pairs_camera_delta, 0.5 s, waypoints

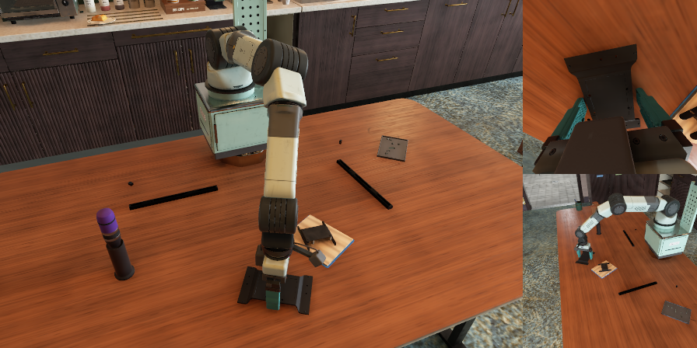R 36 259 871, 1 80 60, 19 -59 79, 92. Camera 1505, -1 -80 -59

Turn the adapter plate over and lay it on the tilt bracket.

position x=+0 y=+1 z=+0 rotation rx=-0.1 ry=-0.1 rz=+0.0 grip=-40
